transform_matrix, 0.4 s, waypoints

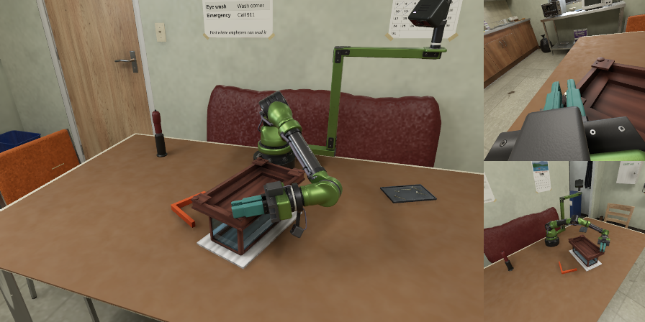R 576 68 169, 40 -90 -16, -92 -40 -1, 12. Camera 1206 332 625, -84 -33 -43, -35 94 -3
matrix: 0.051 -0.915 0.399 0.576 -0.148 -0.402 -0.903 0.068 0.988 -0.013 -0.156 0.169; gripper: 0.012

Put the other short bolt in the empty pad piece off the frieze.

matrix: 0.051 -0.915 0.400 0.574 -0.148 -0.403 -0.903 0.073 0.988 -0.013 -0.157 0.173
